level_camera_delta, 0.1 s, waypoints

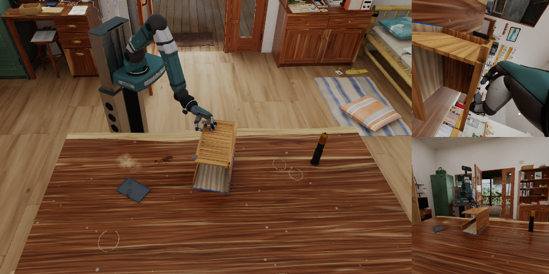R 9 1073 1169, 7 47 -88, 100 -8 4, 16, tips 17 25 106, 17 69 108, 6 43 74. Base. Camera 1282, 1 69 73, 100 -1 0

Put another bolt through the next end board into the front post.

R495480490501501500499t500501500i500500500m500500500 B500500500
